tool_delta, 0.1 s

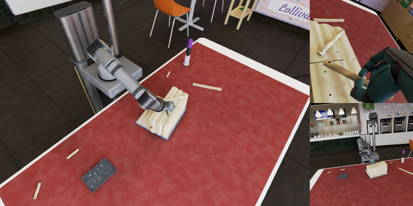R 70 765 550, -4 96 26, 99 0 16, 0, tips 14 31 90, 16 48 91, 5 37 53. Base. Camera 946, 1 79 61, 100 -1 0

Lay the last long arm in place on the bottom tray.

R493501517500499500501t500505497i501496498m500500500 B500500500
